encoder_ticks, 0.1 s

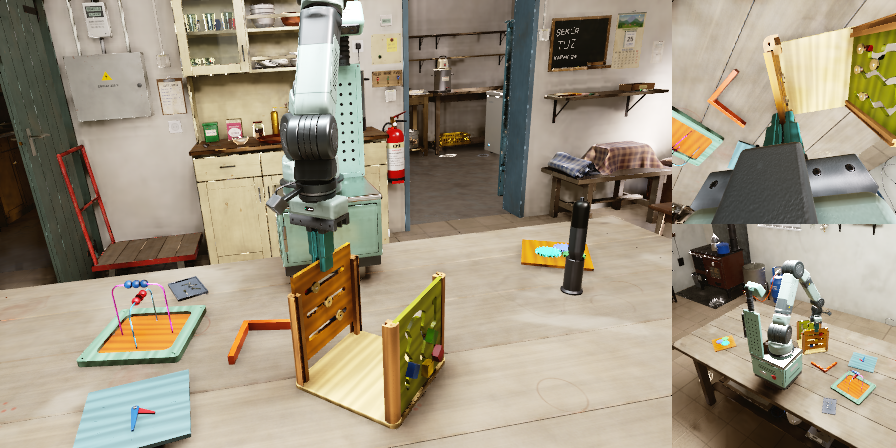R joints -13 27 -21 125 19 30 -158, 380 -59 205, 0 0 -100, 69 72 0, 6. Camera 1130 -139 536, -94 14 -33, 16 98 -6
1895,2356,1807,3475,2263,2394,251,6

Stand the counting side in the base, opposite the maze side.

1943,2387,1868,3481,2246,2345,272,0
